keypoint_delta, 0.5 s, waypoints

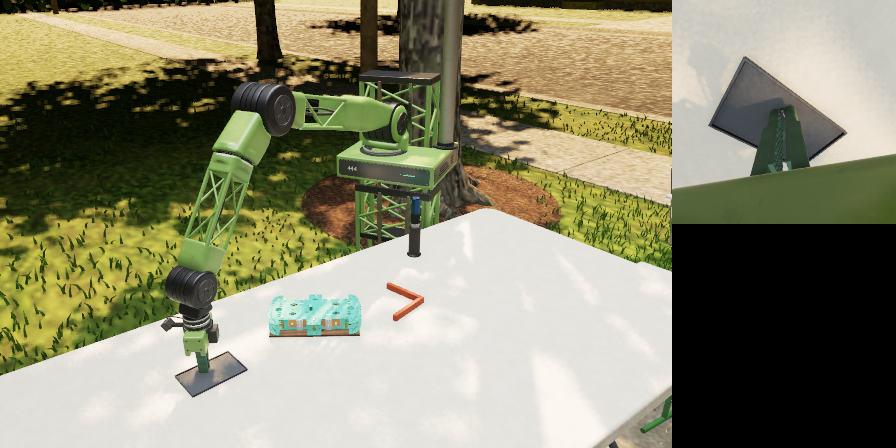R -344 881 1097, 0 100 0, -2 0 100, 6. Base. Camera 1641, -1 41 91, 100 2 0

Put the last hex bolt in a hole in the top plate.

R511500500499500486499500514
